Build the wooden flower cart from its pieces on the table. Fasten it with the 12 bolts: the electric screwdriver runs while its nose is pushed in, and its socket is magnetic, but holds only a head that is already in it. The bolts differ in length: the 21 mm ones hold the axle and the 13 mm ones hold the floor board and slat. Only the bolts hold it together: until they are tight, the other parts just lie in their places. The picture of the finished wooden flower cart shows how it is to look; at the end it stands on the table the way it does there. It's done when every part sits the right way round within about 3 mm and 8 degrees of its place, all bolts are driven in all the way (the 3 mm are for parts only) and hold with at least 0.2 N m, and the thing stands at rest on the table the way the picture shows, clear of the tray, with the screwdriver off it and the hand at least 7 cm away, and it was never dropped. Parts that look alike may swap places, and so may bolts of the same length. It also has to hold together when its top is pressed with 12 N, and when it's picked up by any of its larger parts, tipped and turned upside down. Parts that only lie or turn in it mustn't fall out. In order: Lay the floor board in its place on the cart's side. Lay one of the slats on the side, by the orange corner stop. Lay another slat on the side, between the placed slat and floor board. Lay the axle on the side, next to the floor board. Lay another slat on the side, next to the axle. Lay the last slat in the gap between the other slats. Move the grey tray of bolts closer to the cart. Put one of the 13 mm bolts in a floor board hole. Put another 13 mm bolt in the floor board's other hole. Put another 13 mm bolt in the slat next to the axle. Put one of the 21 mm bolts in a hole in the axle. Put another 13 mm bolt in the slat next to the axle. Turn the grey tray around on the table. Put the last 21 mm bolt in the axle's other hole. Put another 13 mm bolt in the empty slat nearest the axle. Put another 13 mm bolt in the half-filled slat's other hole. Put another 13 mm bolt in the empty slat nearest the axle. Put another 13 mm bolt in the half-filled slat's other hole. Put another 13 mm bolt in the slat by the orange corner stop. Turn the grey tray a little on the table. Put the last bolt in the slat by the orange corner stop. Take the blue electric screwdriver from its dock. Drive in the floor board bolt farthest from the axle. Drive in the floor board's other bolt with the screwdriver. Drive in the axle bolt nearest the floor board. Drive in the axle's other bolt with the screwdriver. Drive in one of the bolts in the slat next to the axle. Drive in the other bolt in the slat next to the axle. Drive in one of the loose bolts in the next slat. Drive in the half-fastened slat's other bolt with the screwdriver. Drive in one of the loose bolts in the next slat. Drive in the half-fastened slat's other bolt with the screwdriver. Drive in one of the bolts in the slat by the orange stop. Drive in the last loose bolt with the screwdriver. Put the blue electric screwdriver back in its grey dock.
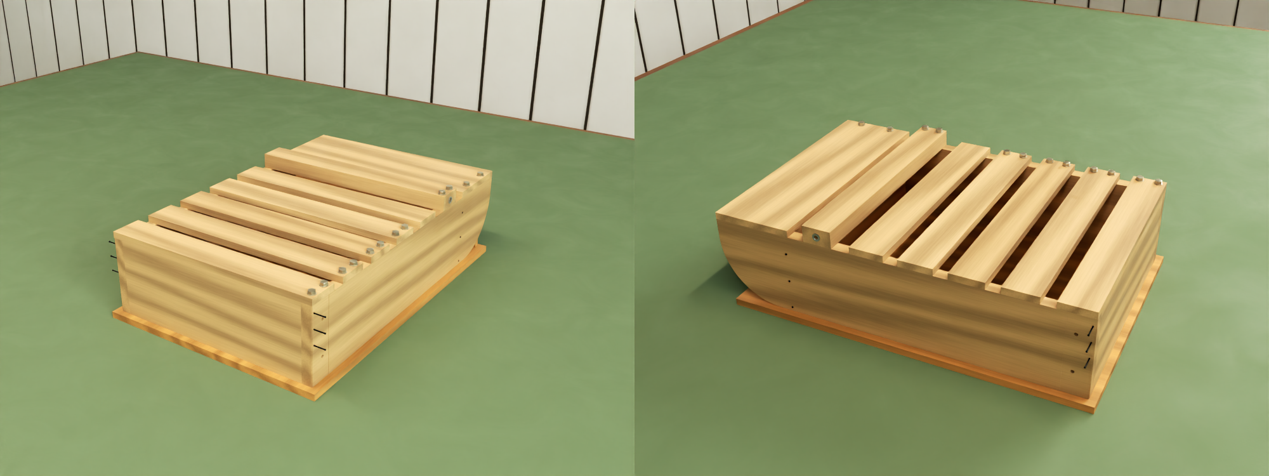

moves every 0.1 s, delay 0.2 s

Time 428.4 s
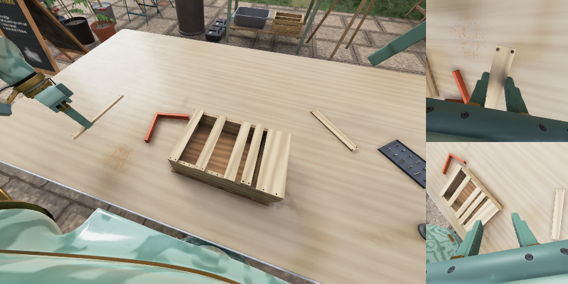C557 R573544328447583518569530566050e619526254 L406598328540591488429540558027e365549265 E518557

R448488515520489518504 L547479502507519478500
R447490508521489518500 L548478503509518477500
R446491502522490518500 L550479503510516476500
R447493497521492517497 L550479503511514476500
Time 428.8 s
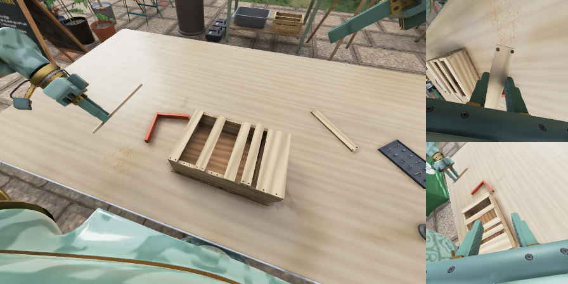C557 R551538336424560525548524584054e615536260 L427589328562576480464551578027e367544272 E518557

R449495492521494516500 L549478502512514476500
R450498487520495515500 L547477501513513476500e508493519
R449499482519496514500 L546476502513511476500
R451500479518497513500 L545477502514509475500e510497519
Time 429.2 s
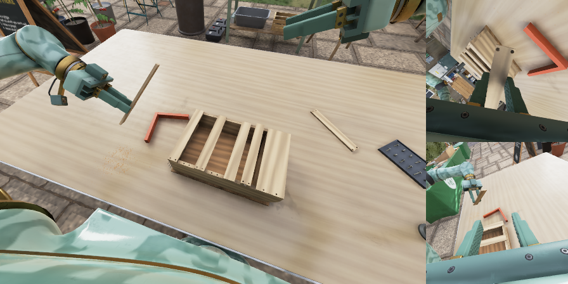C557 R529536334410532530534506594051e612552263 L448580329580555474499543590027e370539281 E518557

R454500477517498512500e484533500 L544476503515508475500
R458502480513499510500 L544477502516506475500e514499522
R462500485510499507500e481517505 L545477501516505475500
R467503494506499504500 L541481502514503477500e515508521
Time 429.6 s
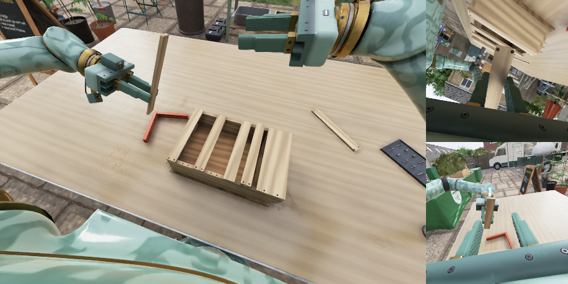C556 R510530328406508532531488594051e607559266 L468563331591530470525519595027e377529292 E518557

R473499498 L536481501513502479500
R480502501500500501500 L527488500510500484500
R487498503 L519490501507500489500
R493499501 L511494500504500494500
